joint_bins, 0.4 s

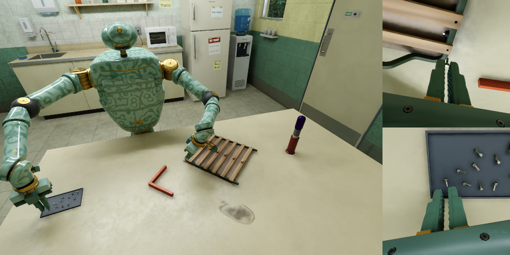R joints 99 38 -118 54 -96 78 151, 615 -386 37, 0 0 -100, -32 95 0, 8. L joints 68 40 -59 77 131 -123 -63, 510 244 58, -31 -28 -91, 67 -75 0, 6. Torso joints 260. Base. Camera 1193 99 692, -81 19 -55, 25 97 -3

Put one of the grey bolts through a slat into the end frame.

128 128 128 128 128 128 128 21 124 127 129 125 123 131 123 12 128 128 128 128
